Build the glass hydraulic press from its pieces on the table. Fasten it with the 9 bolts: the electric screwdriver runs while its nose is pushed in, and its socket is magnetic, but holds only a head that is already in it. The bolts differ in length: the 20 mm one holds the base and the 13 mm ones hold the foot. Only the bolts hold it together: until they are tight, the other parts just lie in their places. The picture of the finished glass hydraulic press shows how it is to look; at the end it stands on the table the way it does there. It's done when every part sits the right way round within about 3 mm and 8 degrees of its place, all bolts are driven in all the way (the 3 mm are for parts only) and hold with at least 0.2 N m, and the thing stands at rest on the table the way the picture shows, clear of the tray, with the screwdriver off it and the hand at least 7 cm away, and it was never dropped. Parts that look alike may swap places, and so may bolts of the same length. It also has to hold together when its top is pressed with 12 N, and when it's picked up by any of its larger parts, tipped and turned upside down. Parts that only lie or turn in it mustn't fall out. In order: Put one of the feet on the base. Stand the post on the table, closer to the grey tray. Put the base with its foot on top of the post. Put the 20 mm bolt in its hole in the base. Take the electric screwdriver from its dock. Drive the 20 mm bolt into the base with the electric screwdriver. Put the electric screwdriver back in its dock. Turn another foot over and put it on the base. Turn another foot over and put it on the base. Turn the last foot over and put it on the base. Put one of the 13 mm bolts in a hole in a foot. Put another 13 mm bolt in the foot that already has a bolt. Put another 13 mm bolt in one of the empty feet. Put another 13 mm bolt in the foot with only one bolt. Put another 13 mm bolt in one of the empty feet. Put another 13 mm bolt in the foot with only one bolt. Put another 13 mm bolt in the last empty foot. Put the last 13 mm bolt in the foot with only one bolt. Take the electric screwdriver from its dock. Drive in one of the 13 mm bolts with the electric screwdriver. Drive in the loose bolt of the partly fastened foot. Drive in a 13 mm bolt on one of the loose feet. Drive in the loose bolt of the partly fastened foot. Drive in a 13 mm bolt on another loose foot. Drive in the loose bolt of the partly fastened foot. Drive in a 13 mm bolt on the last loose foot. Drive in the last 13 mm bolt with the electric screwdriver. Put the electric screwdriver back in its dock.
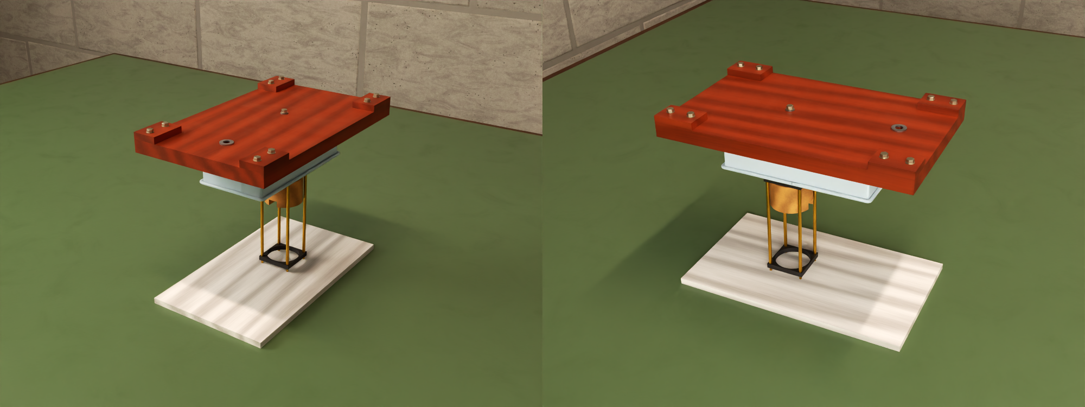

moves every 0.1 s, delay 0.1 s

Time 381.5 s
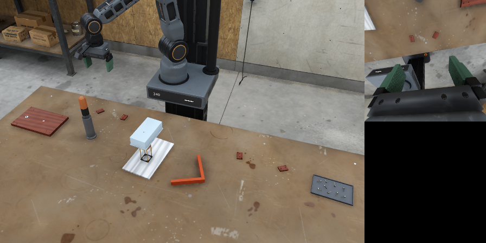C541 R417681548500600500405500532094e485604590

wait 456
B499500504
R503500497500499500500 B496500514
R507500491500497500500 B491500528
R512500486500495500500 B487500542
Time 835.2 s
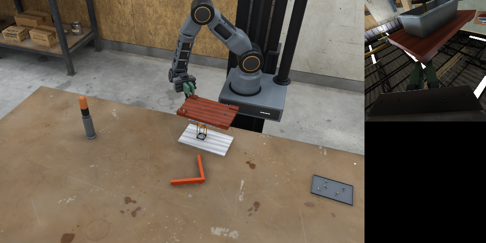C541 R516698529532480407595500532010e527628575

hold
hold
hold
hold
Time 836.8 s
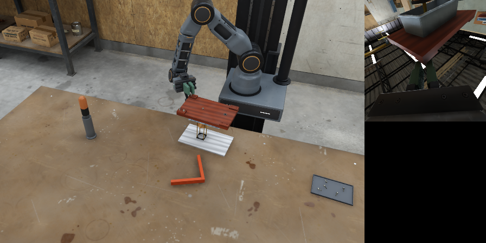C541 R516698529532480407595500532010e527628575

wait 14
R500499501
R500497501
R499493502
R499489504
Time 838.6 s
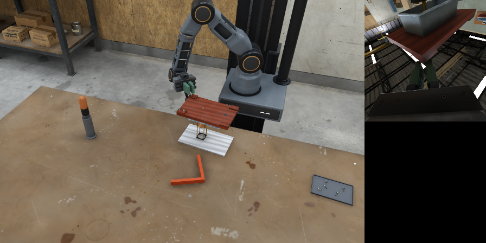C541 R516697530532480407595500532010e528627575

R500485502500499500500
R501482496501498501500
R504480488502497502503
R507478483502496502500
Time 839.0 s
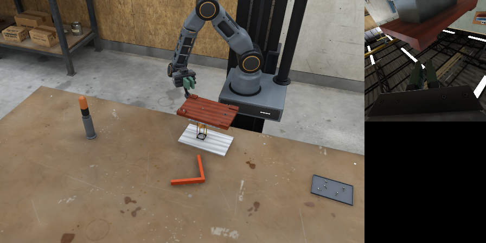C541 R516690529533481408594501534010e532623575

R510478479502494502500
R513480475503493503500
R517484472503493503500
R520488469503493503500
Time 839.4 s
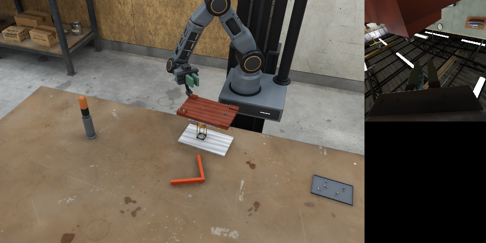C541 R521681519542486410591503542013e541616570

R521492467504493503500
R524495465504493503500
R527498464504493503500
R530501463504493504500
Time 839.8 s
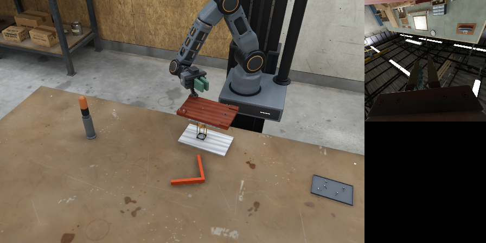C541 R531678505552493415585504552013e549612563

R532504463504492504500
R533505463504492503500
R534507463505493503500
R536509464505493504500
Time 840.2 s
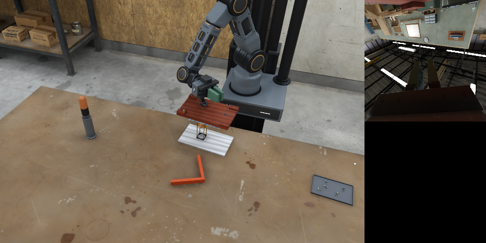C541 R544680489562501421579504562013e555611556

R538510466505494504500
R539512466505494504500
R540513467505494504500
R541515467505494504500
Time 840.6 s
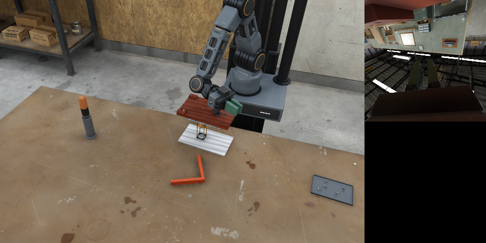C541 R561684474569510428572504569013e560611549

R542516469505495505500
R543519471505495505500
R543520472505495504500
R542523473505496504500
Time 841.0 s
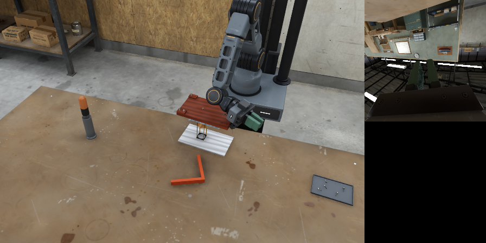C541 R579691461574519435566503575013e565613540

R542524475505496505500
R542525478505496505500
R542526479505497504500
R541527480504497504500
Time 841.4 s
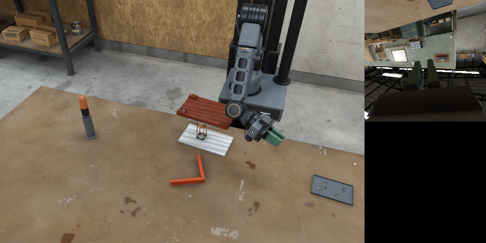C541 R597701450576529442561502579013e571618530

R540528481504497504500
R538528482504498504500
R536528484503498504500
R535528485503498504500
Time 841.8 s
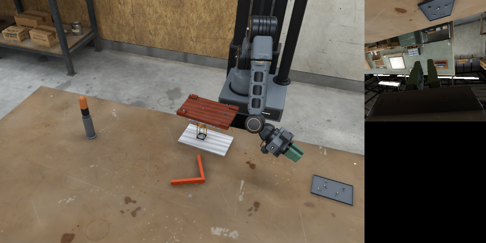C541 R614712442576536446557500582013e579624520

R534528487503499504500
R532529489502499504500
R529529491502499503500
R526528493502499503500
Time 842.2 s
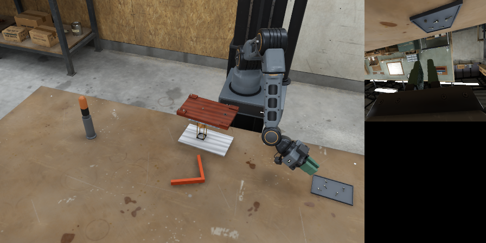C541 R629724437576542450555500583013e587632512

R522526494
R517524496501500502500
R511521497
R505518499
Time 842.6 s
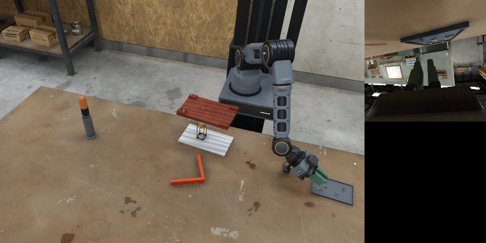C541 R638734435575545451555500584013e593641507

R501515500
R500511500
R499507500
hold
